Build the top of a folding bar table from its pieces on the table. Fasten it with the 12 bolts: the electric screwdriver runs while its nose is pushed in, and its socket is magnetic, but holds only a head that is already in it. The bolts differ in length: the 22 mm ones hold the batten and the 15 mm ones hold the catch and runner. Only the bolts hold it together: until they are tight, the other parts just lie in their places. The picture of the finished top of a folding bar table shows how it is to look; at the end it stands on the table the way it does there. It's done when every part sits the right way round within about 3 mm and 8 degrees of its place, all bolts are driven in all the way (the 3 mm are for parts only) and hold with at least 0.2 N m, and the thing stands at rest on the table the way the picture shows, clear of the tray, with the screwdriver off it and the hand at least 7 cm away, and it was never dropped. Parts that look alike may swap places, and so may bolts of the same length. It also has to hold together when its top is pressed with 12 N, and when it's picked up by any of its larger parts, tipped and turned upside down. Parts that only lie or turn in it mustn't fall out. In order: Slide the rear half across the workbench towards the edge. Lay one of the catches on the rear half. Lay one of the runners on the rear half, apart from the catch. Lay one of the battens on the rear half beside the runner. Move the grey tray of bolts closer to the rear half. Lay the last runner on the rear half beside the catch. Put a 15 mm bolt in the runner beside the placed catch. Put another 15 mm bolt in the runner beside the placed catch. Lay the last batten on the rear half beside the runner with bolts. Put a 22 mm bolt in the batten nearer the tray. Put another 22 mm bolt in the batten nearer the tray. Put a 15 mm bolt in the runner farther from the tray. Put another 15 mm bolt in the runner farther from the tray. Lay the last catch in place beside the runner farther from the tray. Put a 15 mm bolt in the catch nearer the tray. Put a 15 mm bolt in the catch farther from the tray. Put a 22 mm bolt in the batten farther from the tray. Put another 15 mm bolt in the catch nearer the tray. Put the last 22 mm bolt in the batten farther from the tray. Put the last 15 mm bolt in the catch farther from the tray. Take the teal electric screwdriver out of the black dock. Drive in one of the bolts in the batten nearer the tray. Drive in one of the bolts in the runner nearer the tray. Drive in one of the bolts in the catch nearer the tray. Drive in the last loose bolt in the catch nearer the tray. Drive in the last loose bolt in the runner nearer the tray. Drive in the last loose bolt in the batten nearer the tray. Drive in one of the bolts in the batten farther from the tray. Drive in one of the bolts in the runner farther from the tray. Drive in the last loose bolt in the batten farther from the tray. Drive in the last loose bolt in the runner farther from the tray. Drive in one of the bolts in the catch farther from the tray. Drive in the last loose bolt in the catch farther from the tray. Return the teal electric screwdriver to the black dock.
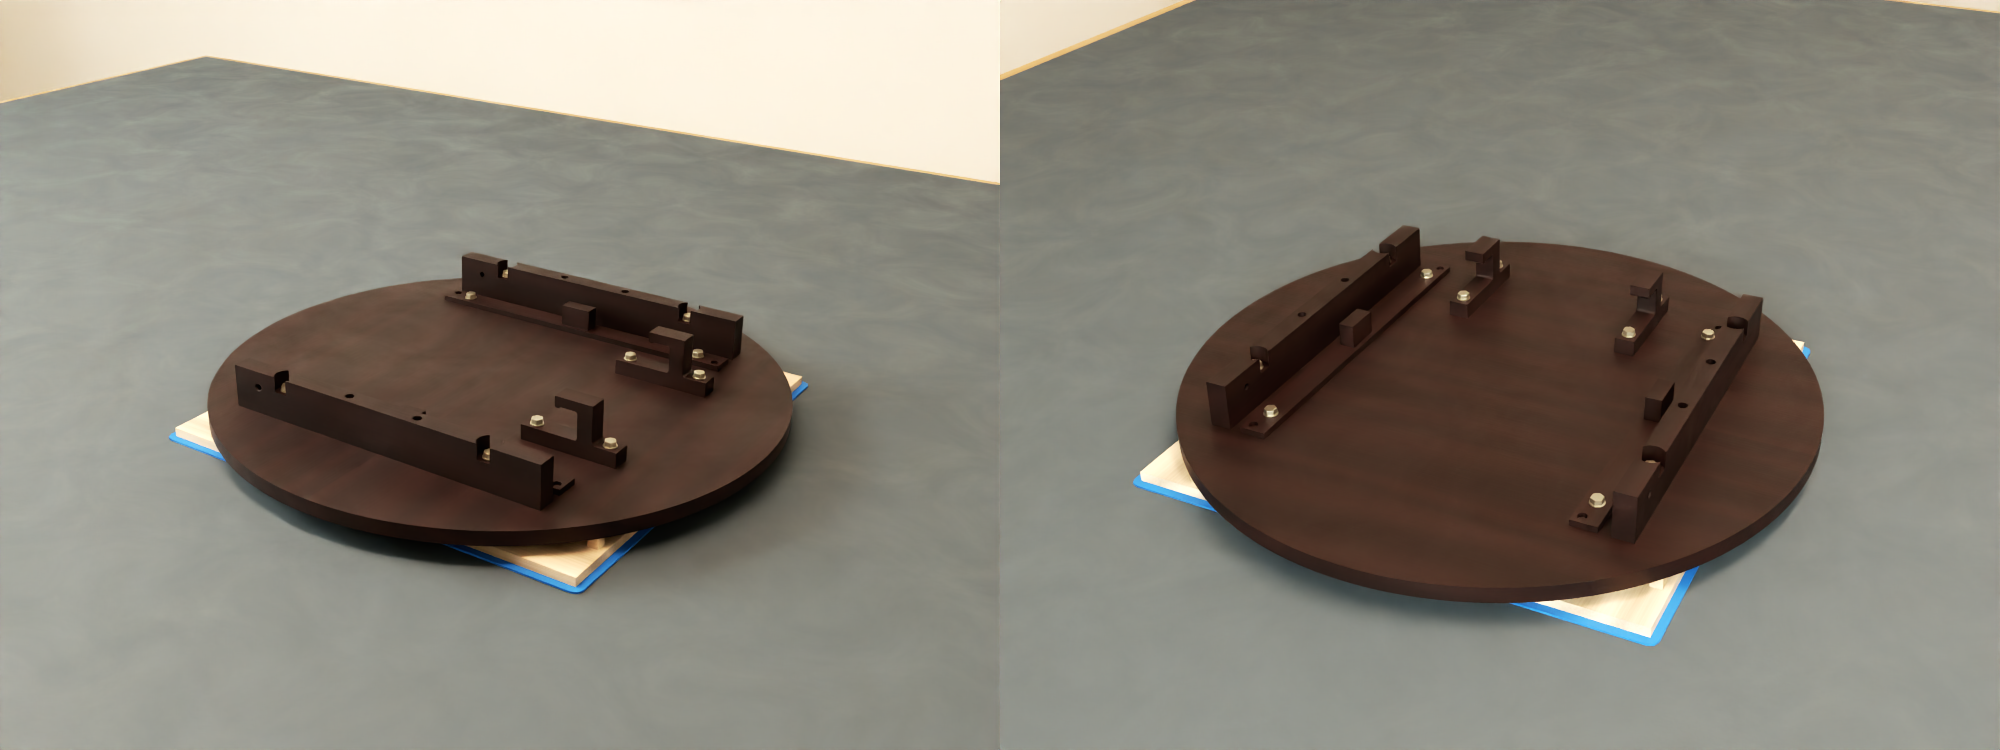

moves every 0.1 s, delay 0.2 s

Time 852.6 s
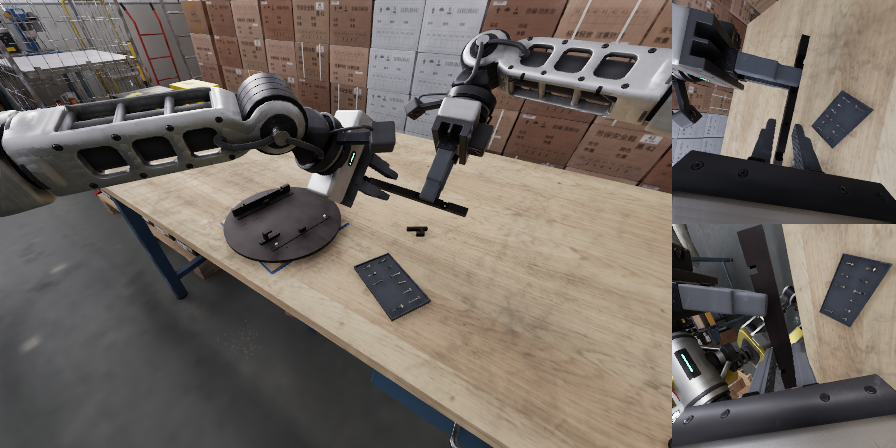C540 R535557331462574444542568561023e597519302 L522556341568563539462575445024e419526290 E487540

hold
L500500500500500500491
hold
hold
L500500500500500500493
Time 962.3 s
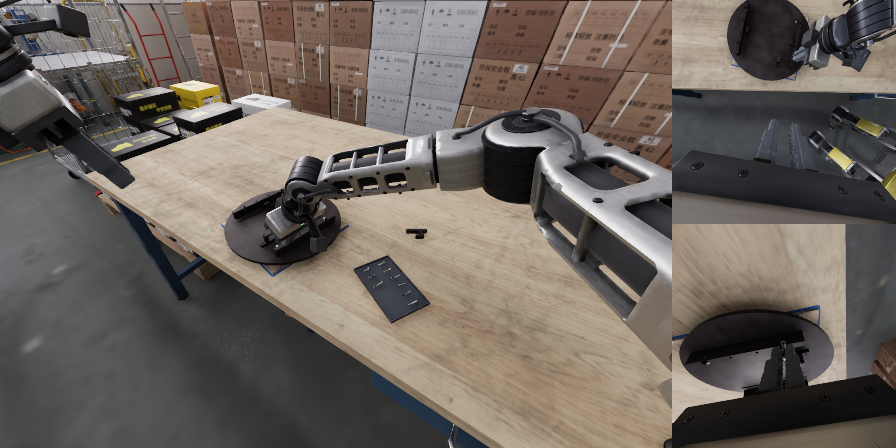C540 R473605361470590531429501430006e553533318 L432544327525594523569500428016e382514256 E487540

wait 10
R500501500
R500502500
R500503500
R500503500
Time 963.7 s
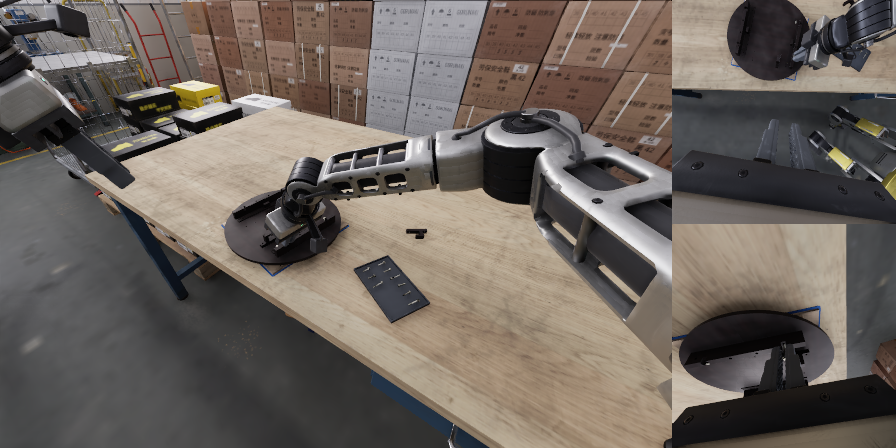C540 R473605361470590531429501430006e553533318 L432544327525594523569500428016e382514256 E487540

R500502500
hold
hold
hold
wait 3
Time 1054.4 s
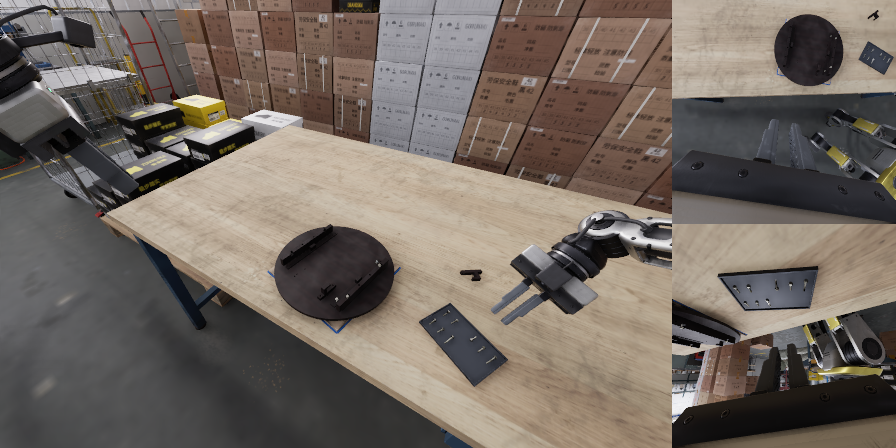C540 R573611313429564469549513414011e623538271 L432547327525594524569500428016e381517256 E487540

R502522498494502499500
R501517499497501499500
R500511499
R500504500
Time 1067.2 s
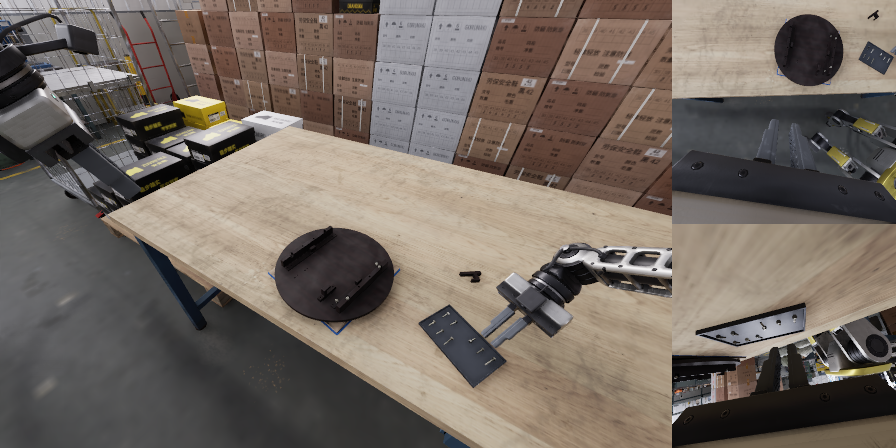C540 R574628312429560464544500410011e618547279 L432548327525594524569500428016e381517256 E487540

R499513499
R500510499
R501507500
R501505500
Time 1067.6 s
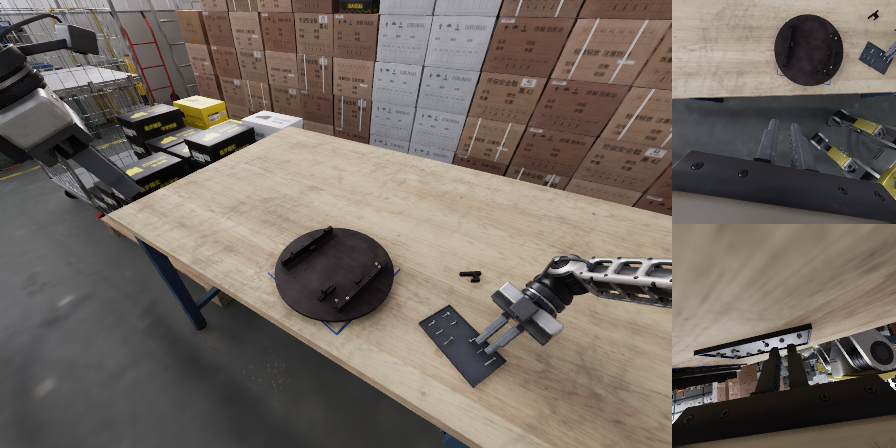C540 R574634311428560465544500410011e616550280 L432548327525594524569500428016e381517256 E487540

R500503500
hold
hold
R500503499500500499489
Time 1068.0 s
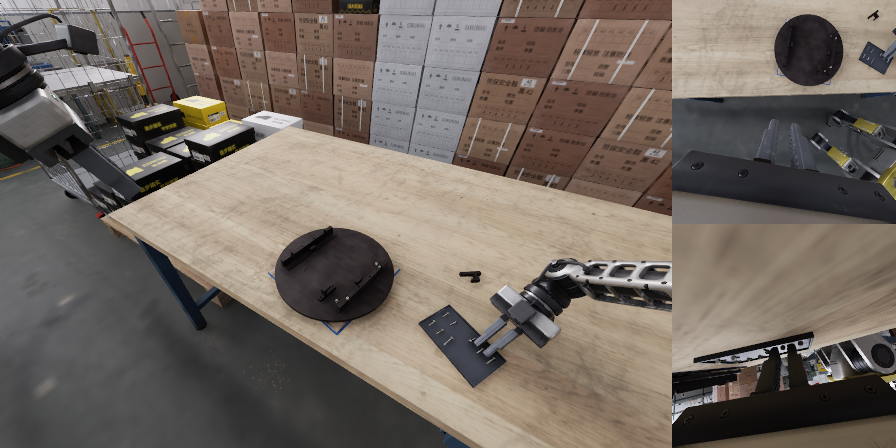C540 R574635312428560465544500410011e615551281 L432548327525594524569500428016e381517256 E487540

hold
hold
hold
hold
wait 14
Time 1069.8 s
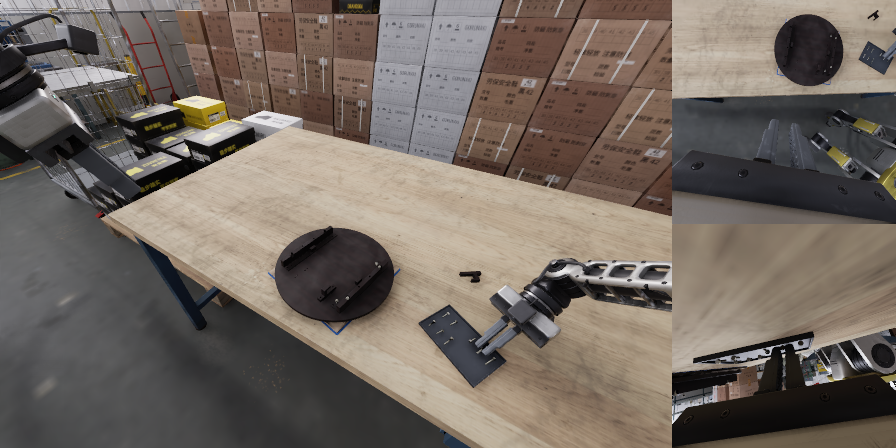C540 R574635312428560465544500410006e615551281 L432548327525594524569500428016e381517256 E487540

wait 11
R500500500
R500496500
R496488501503499500500
R492480503507497501500
R485479508510495501500
R480481513514494502500
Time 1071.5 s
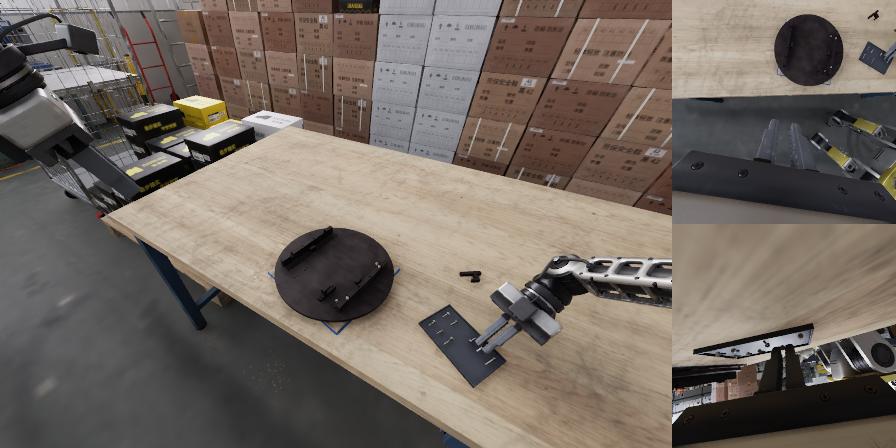C540 R572630312429562466546504411006e618547278 L432548327525594524569500428016e381517256 E487540

R476484514516493502500
R474487512517492501500
R472490513517492501500
R471493515517492501500
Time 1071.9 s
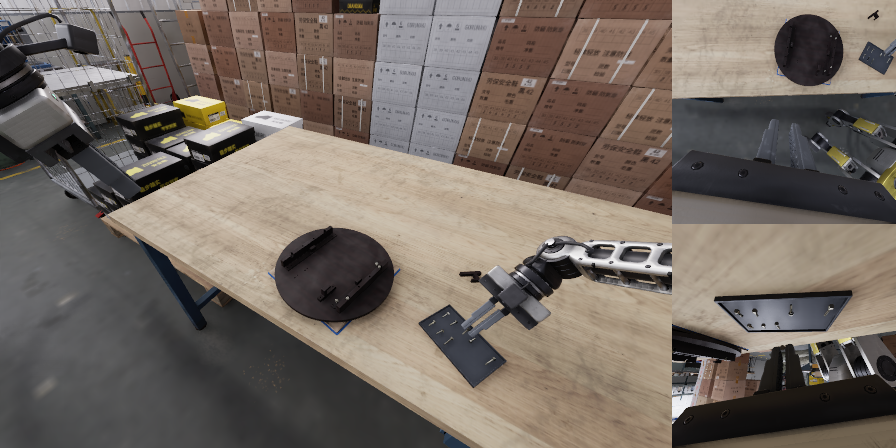C540 R562623317431567474555525420006e619544277 L432548327525594524569500428016e381517256 E487540

R470494515516491500500
R471494514516491500500
R471495515516491500500
R472496516516491499500
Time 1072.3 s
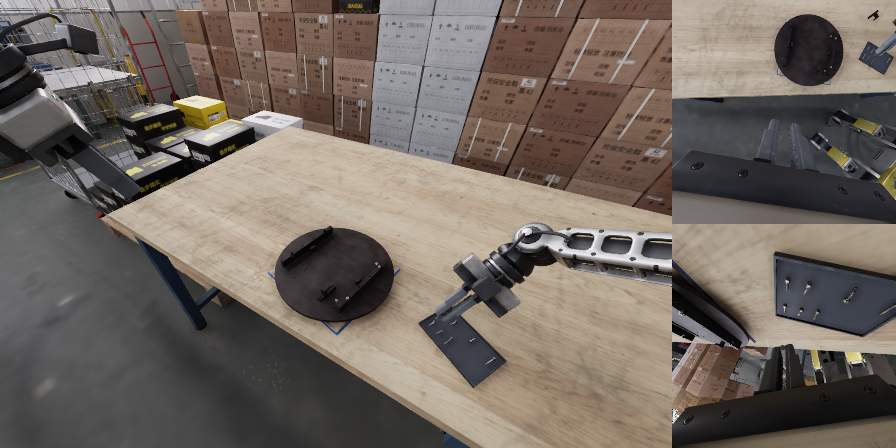C540 R550621324434573482564543436006e617544280 L432548327525594524569500428016e381517256 E487540

R470497516516490498500
R469498515516490498500e488500517
R469498515516490498500
R470498516516490498500
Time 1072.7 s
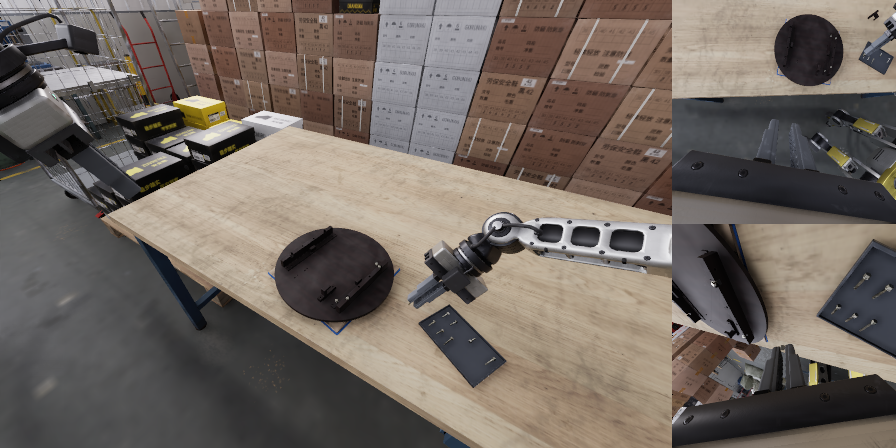C540 R537619331438578490573554458006e613545287 L432548327525594524569500428016e381517256 E487540

R470499515515490497500
R470500515515490497500
R470500515515489496500
R470500515515489496500
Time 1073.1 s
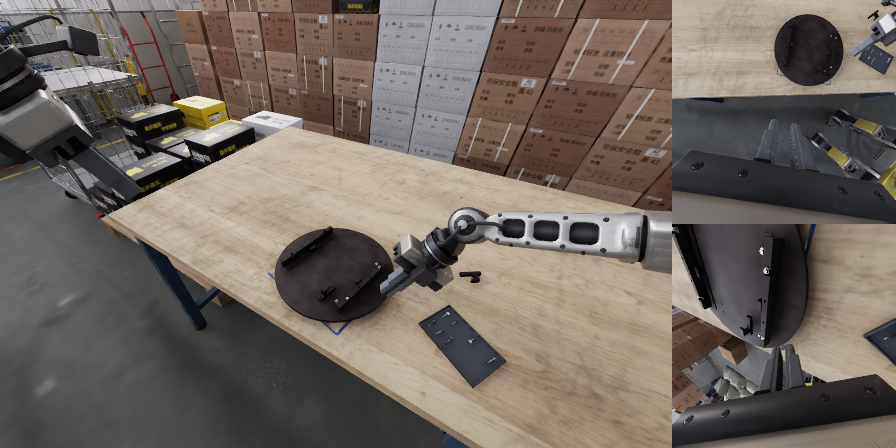C540 R523619338442581499580557484006e606546295 L432548327525594524569500428016e381517256 E487540

R469500515515489496500
R470500515514489495500
R470499516514489494500
R469498516514489494500
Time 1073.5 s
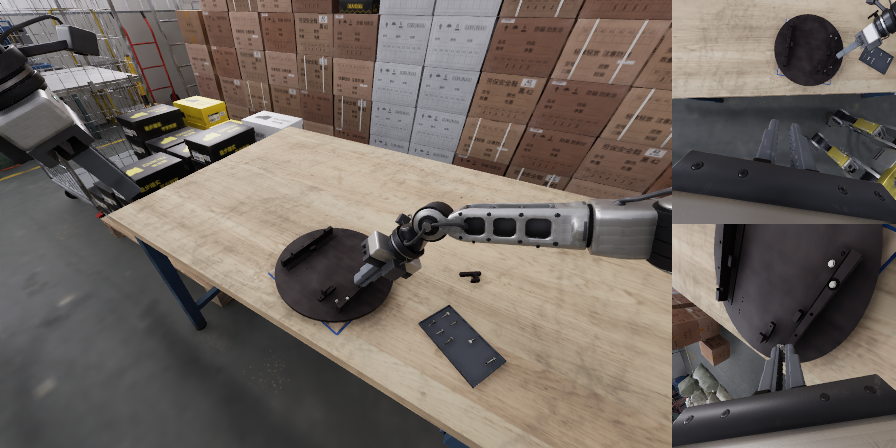C540 R510619344447584508585552510006e596547303 L432548327524594524569500428016e381517256 E487540

R469498514514489494500
R470499514514489494500e470496516
R471501515513489493500
R471502516513488493500
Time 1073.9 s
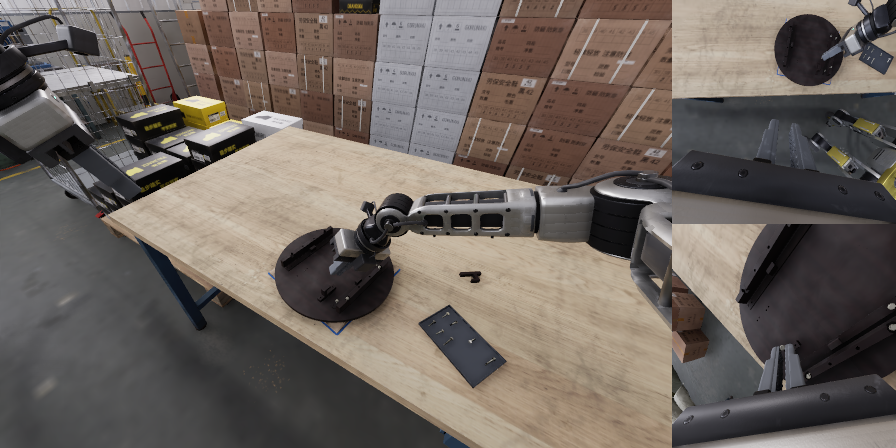C540 R497618351453587517585539534006e583546311 L432548327524594524569500428016e381517256 E487540

R471503516512488493500
R473505516512489492500
R474507515512489492500
R475510514512489492500
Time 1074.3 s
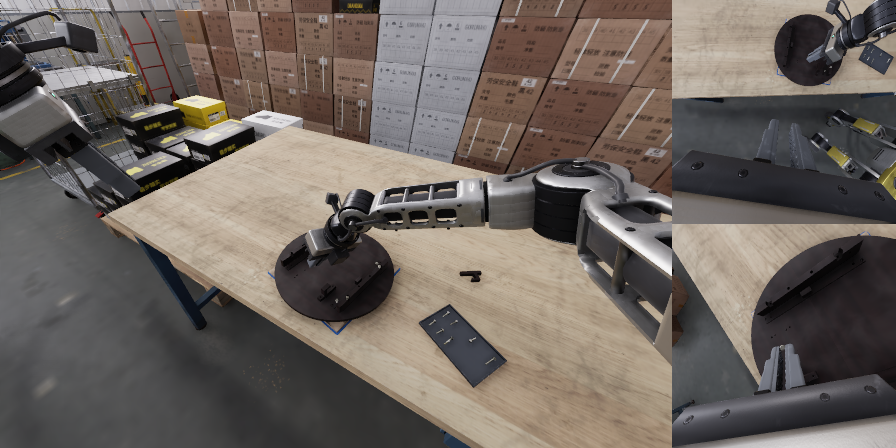C540 R485619358459588525581522555006e568546315 L432548327525594524569500428016e381517256 E487540

R480514511509491493500
R486517508506493495500
R492515504504496497500
R496511501
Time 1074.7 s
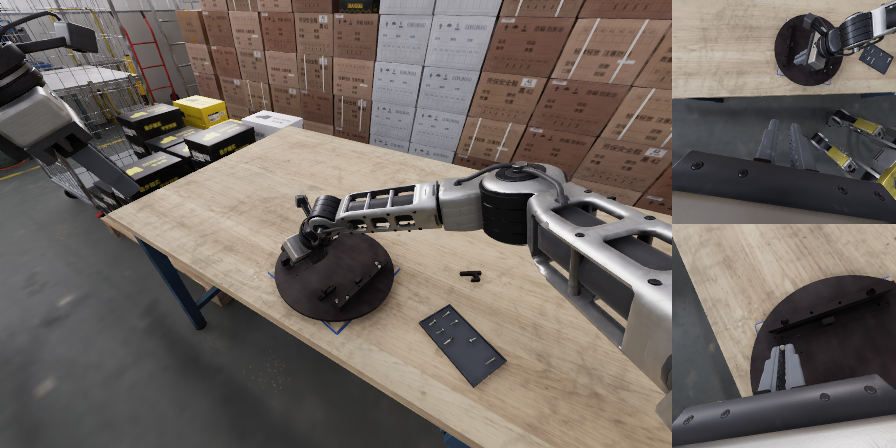C540 R476625363465588532574505567006e555549316 L432548327525594524569500428016e381517256 E487540

R498507500
hold
hold
hold
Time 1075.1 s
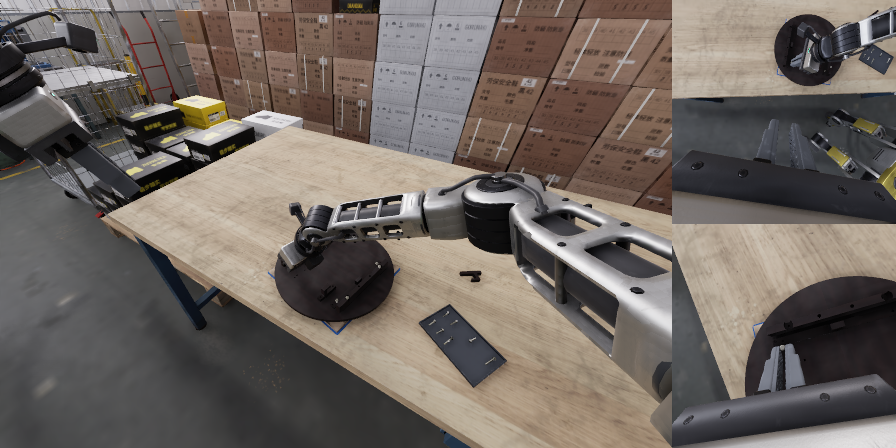C540 R475628363465588533573503568006e553551316 L432548327525594524569500428016e381517256 E487540

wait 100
R498500502
R496500503
R495502503
R496503503
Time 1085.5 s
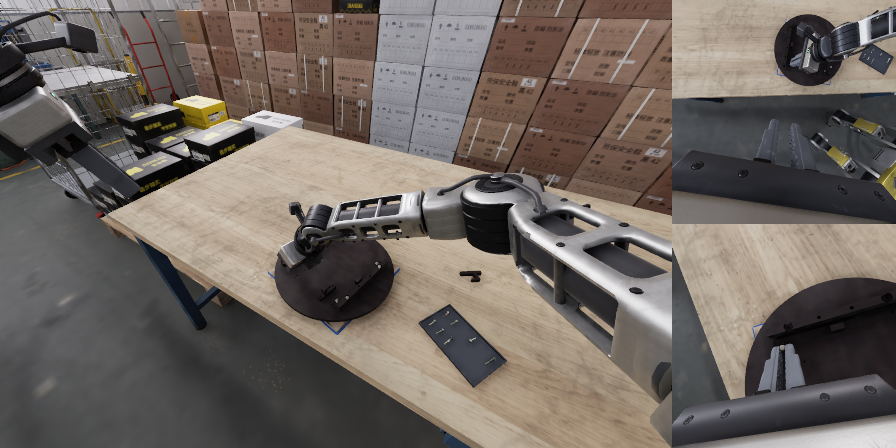C540 R474628364465588533573503568006e552551316 L432548327525594524569500428016e381517256 E487540

R497503502
hold
hold
hold
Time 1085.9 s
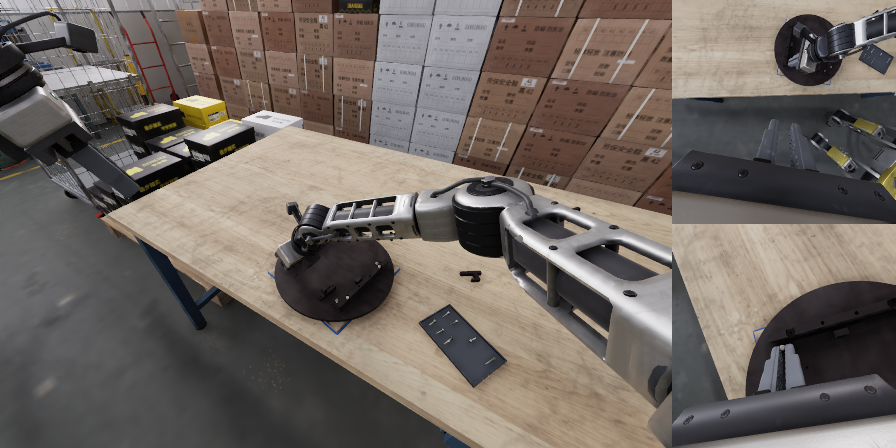C540 R473629365465588533573503568006e550552316 L432548327525594524569500428016e381517256 E487540

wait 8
R500501500
hold
R500502500
R501502500
R501502499
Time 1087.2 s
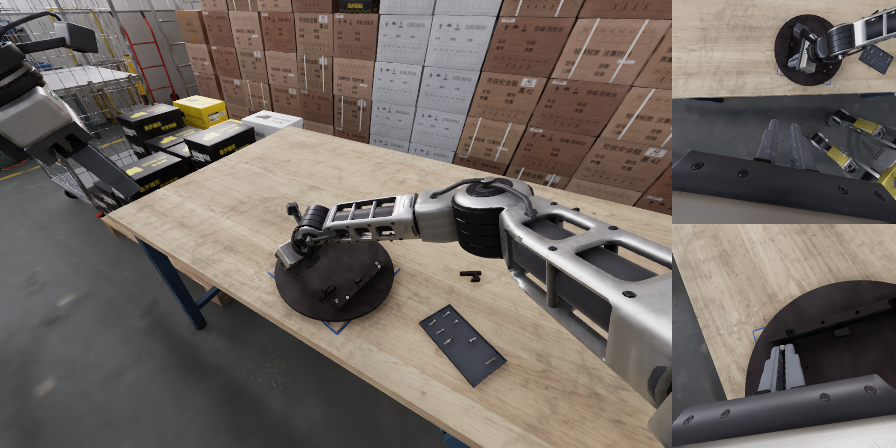C540 R473630365465588533573503568006e550552315 L432548327525594524569500428016e381517256 E487540

R500502499
hold
R500501500
hold
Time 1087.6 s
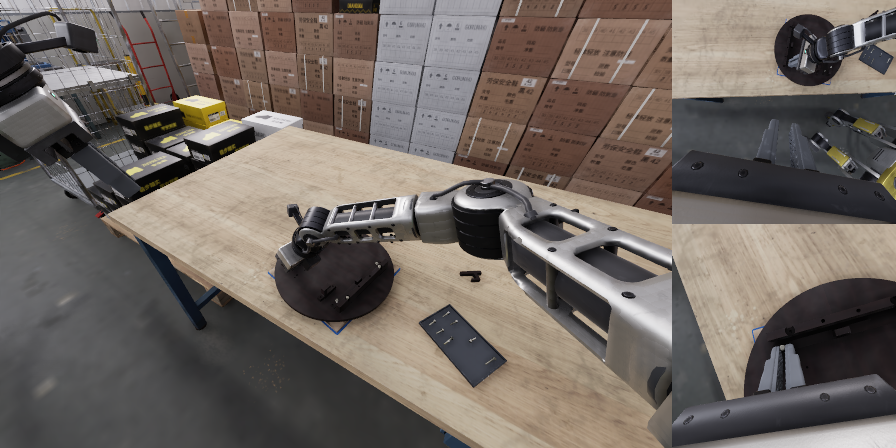C540 R473630365465588533573503568006e550552315 L432548327525594524569500428016e381517256 E487540

hold
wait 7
R500501500
R500502500
hold
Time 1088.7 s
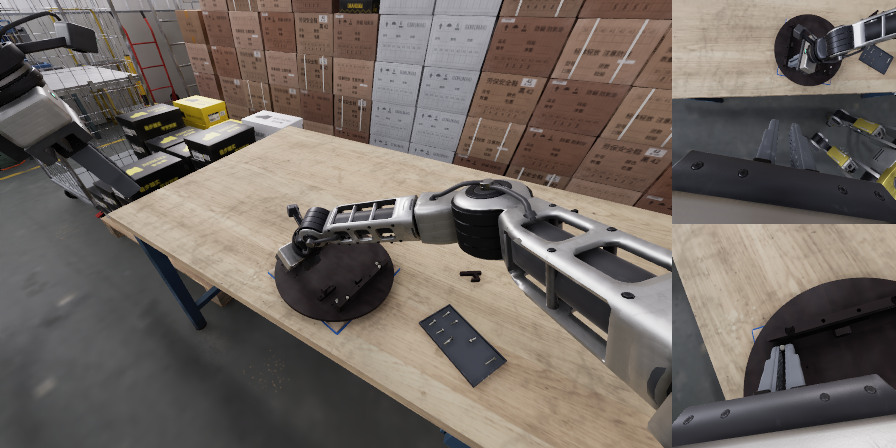C540 R473631365465588533573503568006e550553315 L432548327525594524569500428016e381517256 E487540

hold
hold
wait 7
R500500500500500500515
R500500500500500500505
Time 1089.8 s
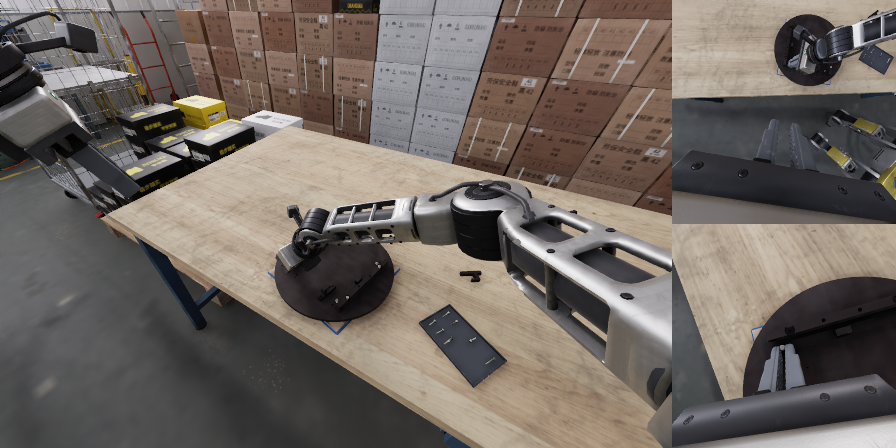C540 R473631365465588533573503568006e550553315 L432548327525594524569500428016e381517256 E487540

hold
hold
hold
hold
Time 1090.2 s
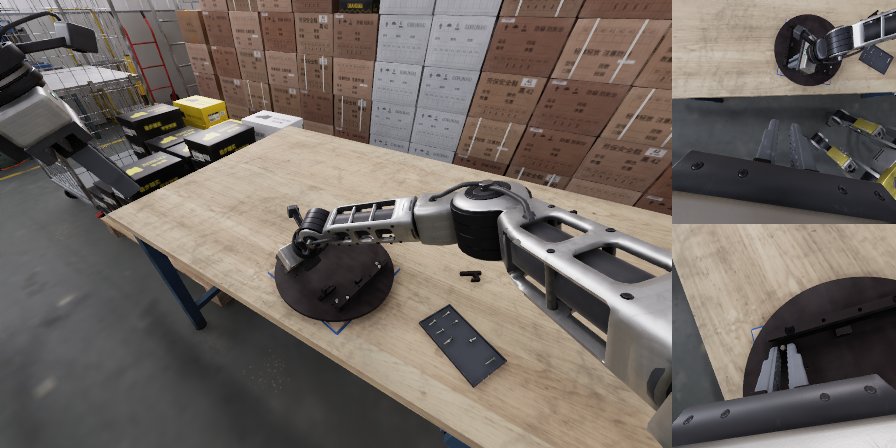C540 R473631365465588533573503568011e550553315 L432548327525594524569500428016e381517256 E487540

hold
hold
hold
hold
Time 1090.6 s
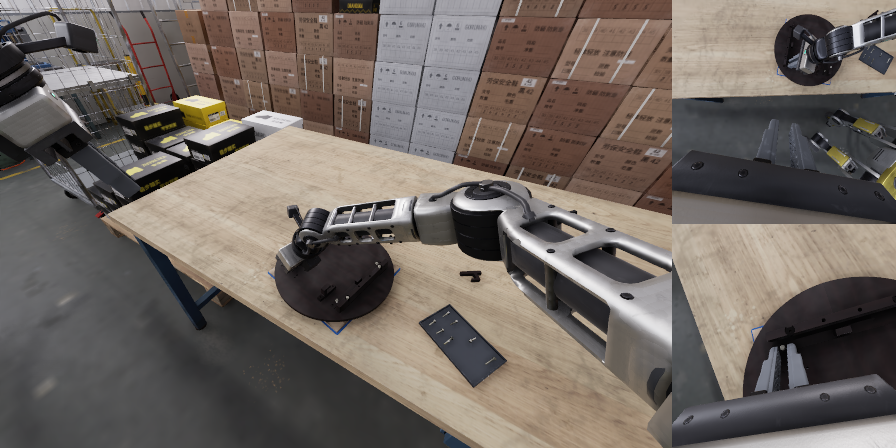C540 R473631365465588533573503568011e550553315 L432548327525594524569500428016e381517256 E487540

hold
hold
hold
hold
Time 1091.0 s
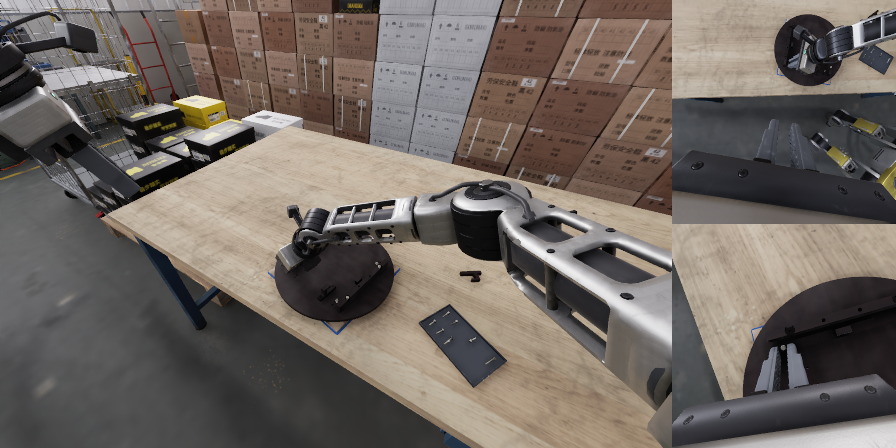C540 R473631365465588533573503568011e550553315 L432548327525594524569500428016e381517256 E487540

hold
hold
hold
hold
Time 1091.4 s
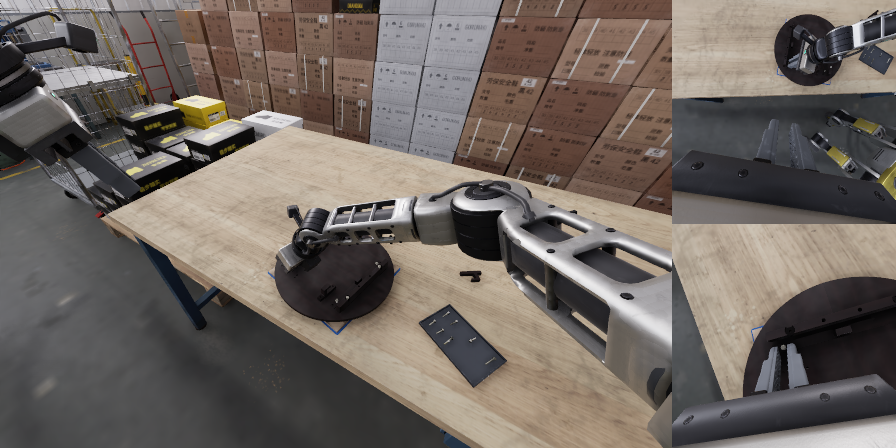C540 R473631365465588533573503568011e550553315 L432548327525594524569500428016e381517256 E487540

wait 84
R500498500
R501495500
R502490499
R503485499
R505482498499501501500
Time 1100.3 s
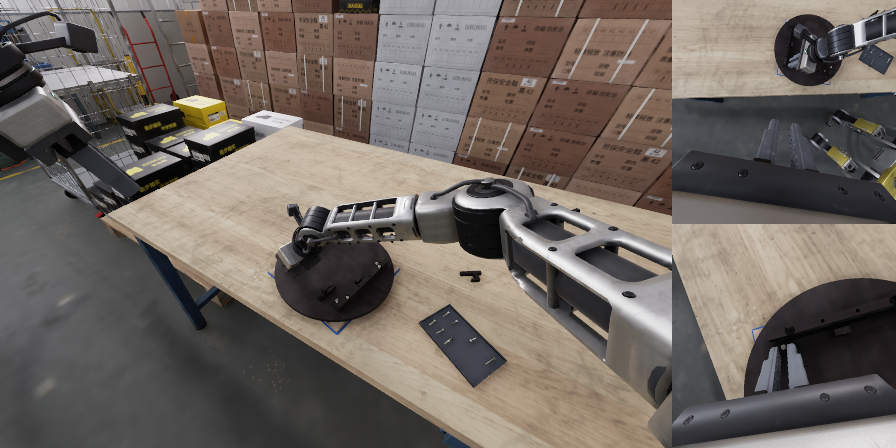C540 R473629365465588533573503568011e551551316 L432548327525594524569500428016e381517256 E487540

R508480496497503503500e515486503
R513481494494506505500
R518483493491509507500
R522489491489511508500
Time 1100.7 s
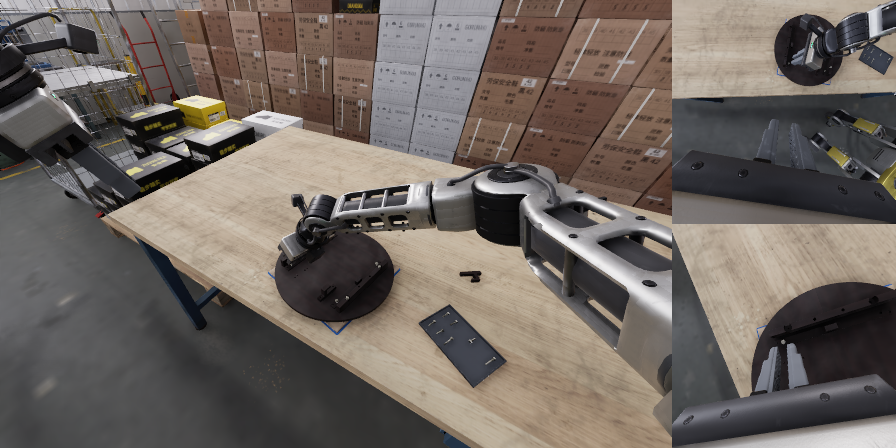C540 R477621363463588531576509564011e558547317 L432548327525594524569500428016e381517256 E487540

R524492490488512508500
R526495490487512508500
R527496490487511508500
R527497489487511507500
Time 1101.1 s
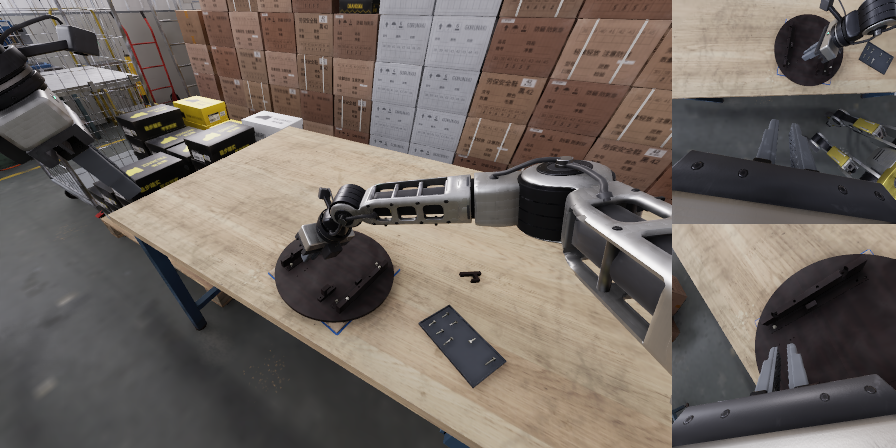C540 R487617359457587523583529547011e571546315 L432548327525594524569500428016e381517256 E487540

R527497488487512507500
R526498489487512506500
R527499490486511506500
R526499490486511506500
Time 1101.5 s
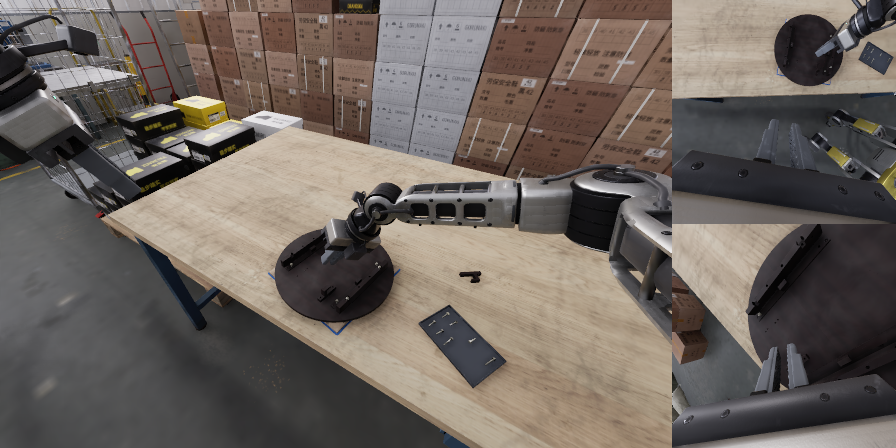C540 R499616354451586514586545525011e584546310 L432548327525594524569500428016e381517256 E487540

R526499489486511505500
R527499489486511505500
R527499490485511505500
R527501490485511504500
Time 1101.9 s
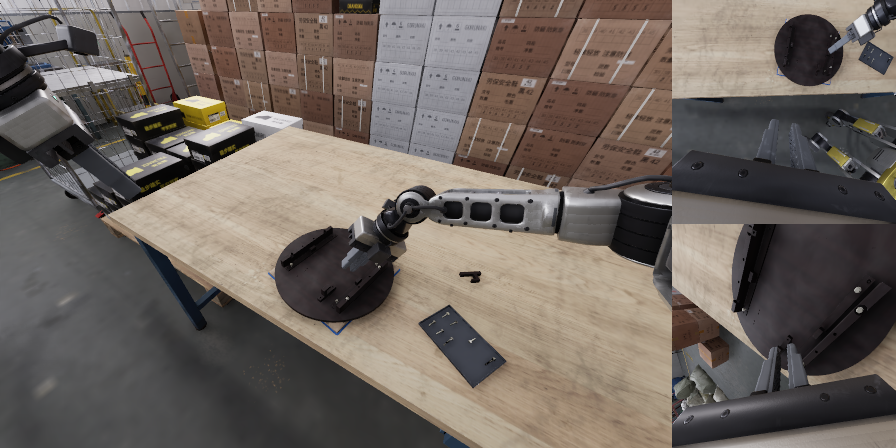C540 R510615349445583505584555500011e595547304 L432548327525594524569500428016e381517256 E487540

R526502490485511504500
R527502488485510503500
R528500488485510503500
R527499488484510503500
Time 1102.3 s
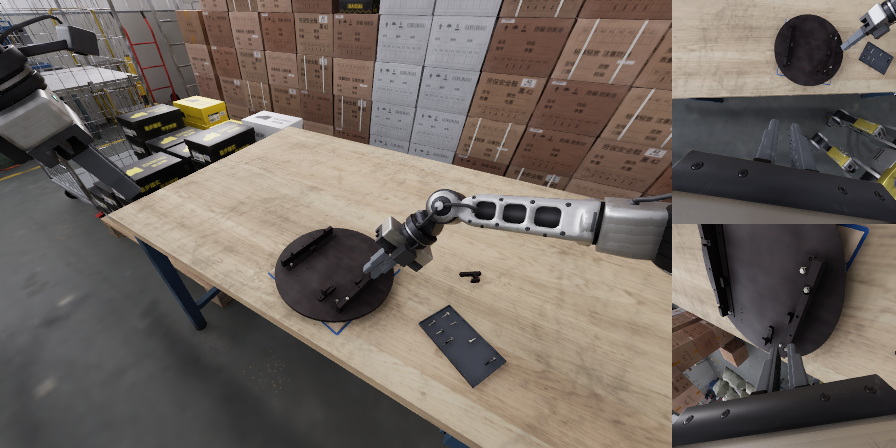C540 R522616344440580496578557473011e602548298 L432548327525594524569500428016e381517256 E487540

R526500489484510502500
R527501489484510501500
R529502489484510501500
R530502489484509501500
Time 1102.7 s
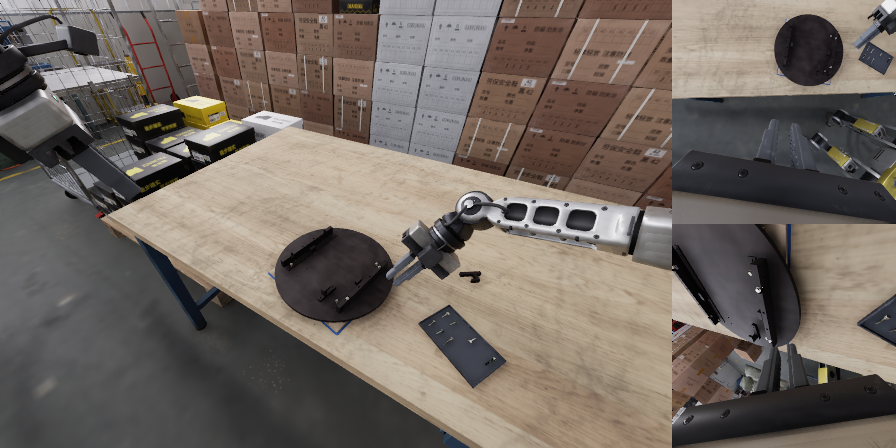C540 R534616339436576487570550449011e608547292 L432548327525594524569500428016e381517256 E487540

R529502489483509501500
R527502489483509501500
R527502489483509500500
R527503489483508499500
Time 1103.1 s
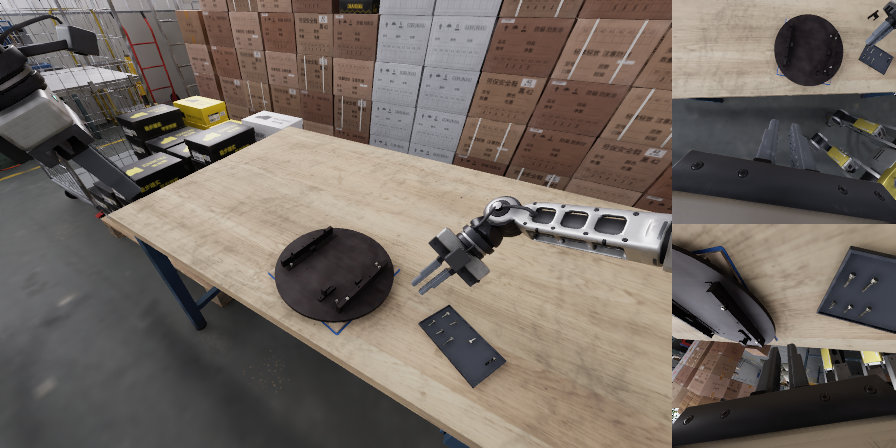C540 R546616334432570479560536429011e612547287 L432548327525594524569500428016e381517256 E487540

R526504489483508499500
R526506489483508499500
R526509490484507498500
R522511492487506498500e497503504
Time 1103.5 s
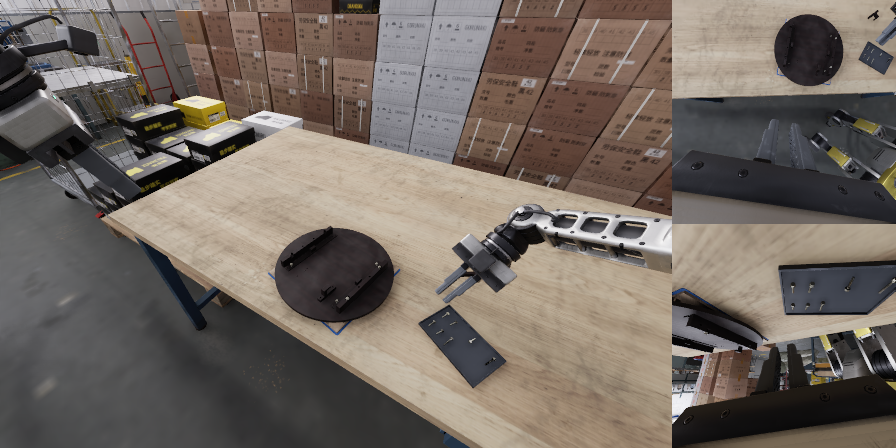C540 R558618329429564470550516415011e613547285 L432548327525594524569500428016e381517256 E487540

R516513495489504499500
R510511498494502499500
R505508499497501499500
R502504500
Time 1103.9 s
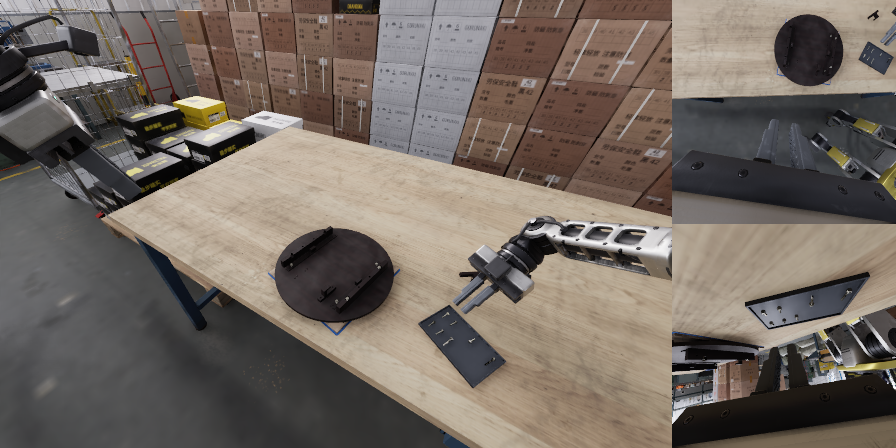C540 R565623327428560465545501410011e612549287 L432549327525594524569500428016e381517255 E487540

R500501500500500500500
R500500500
hold
hold
hold
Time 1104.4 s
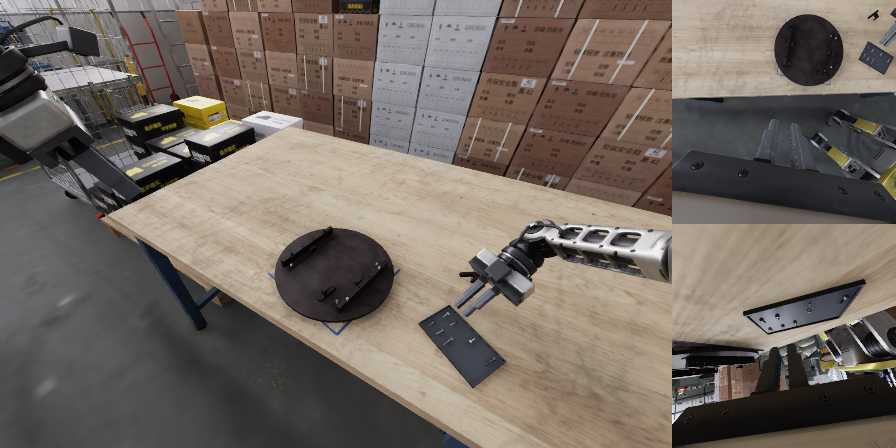C540 R566624327428560465544500410011e611550287 L432549327525594524569500428016e381517256 E487540

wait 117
R500501500
R500504500500501500500
R500508499500502500500
R500514499500503500500
R500517499500503500500
R499517499500503500500
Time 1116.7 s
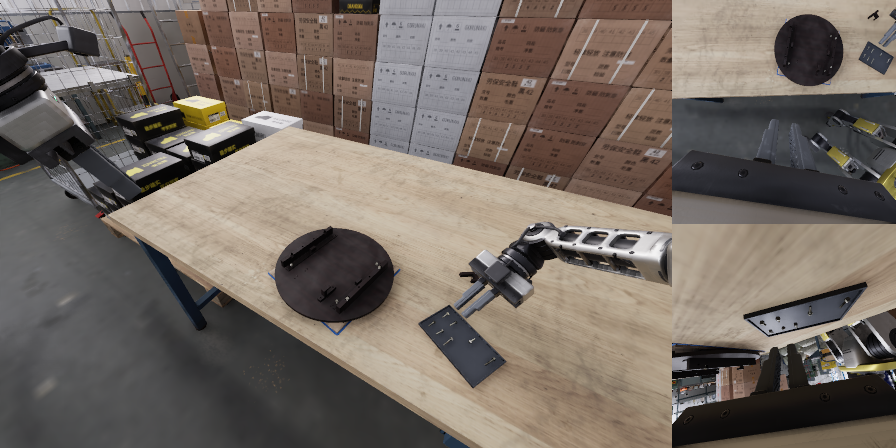C540 R566626327428560466542500409011e611552287 L432549327525594524569500428016e381517256 E487540

R500515500
R500512500501501500500
R499509500
R500506500
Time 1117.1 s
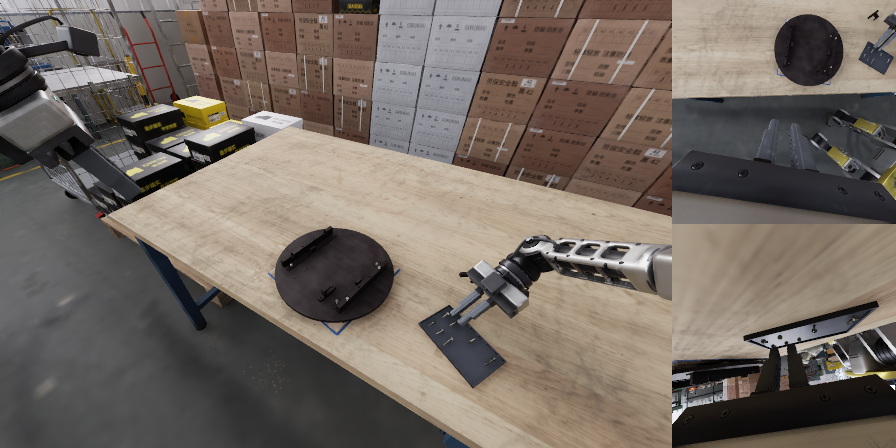C540 R566633327427560469539500408011e609555288 L432549327525594524569500428016e381517256 E487540

R501503500
hold
R500501500500500500489
hold
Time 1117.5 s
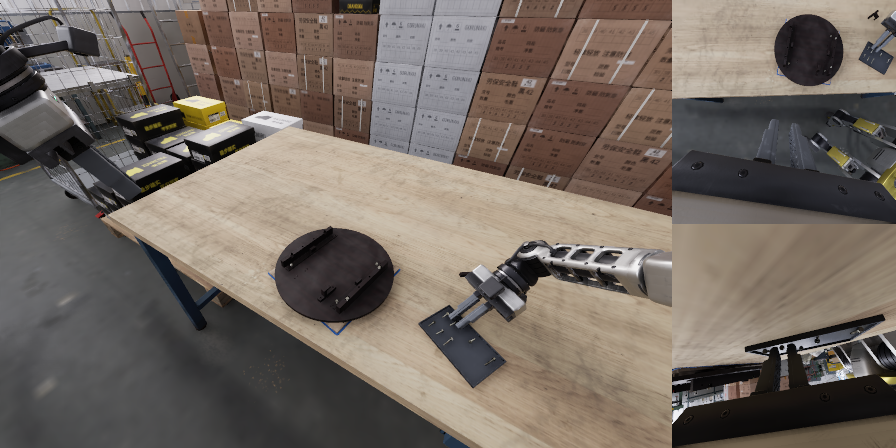C540 R566636327426560469539501408011e608556288 L432549327525594524569500428016e381517256 E487540

hold
hold
hold
hold
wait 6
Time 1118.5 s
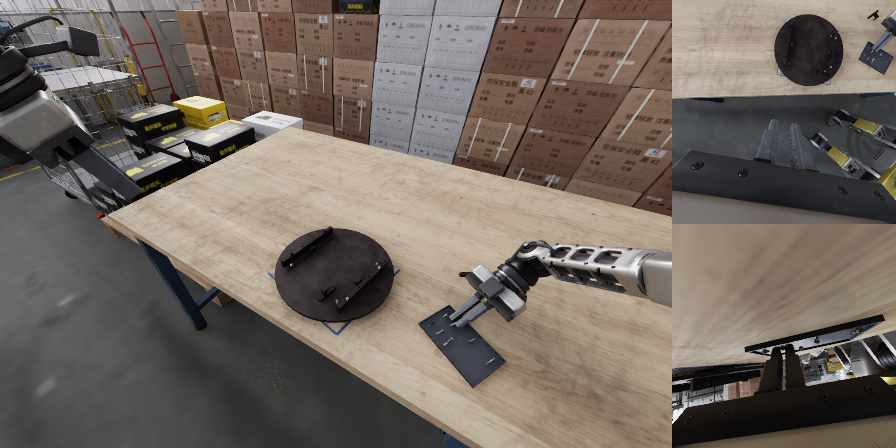C540 R566636327426560469539501408006e608556288 L432549327525594524569500428016e381517256 E487540

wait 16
R499498500
R499495501
R498489502502499500500
R497482504505498500500
R493480507510496500500
R490482510514495500500
